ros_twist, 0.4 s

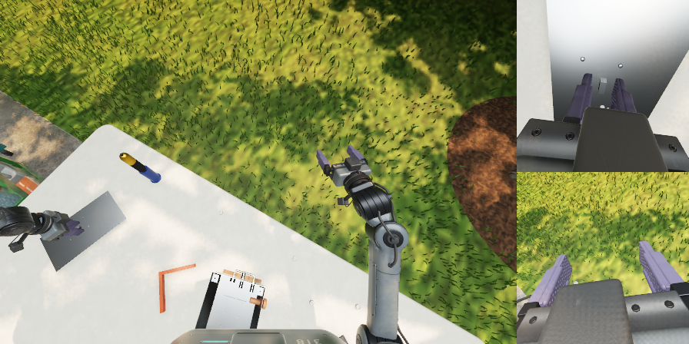R 506 -248 1021, 89 15 -43, 17 -99 0, 94. L 289 713 797, 0 -1 -100, -73 -68 1, 30. Base. Head 0 69. Camera 216 0 1594, 36 0 -93, 0 -100 0

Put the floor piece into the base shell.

right_twist: {linear: {x: 0.000, y: 0.000, z: 0.000}, angular: {x: 0.00, y: 0.00, z: 0.00}}
right_gripper: {position: 0.094}
left_twist: {linear: {x: 0.001, y: -0.001, z: -0.005}, angular: {x: -0.01, y: 0.00, z: 0.01}}
left_gripper: {position: 0.000}
cmd_vel: {linear: {x: 0.000, y: 0.000}, angular: {z: 0.000}}
head: {pan: 0.00, tilt: 0.00}
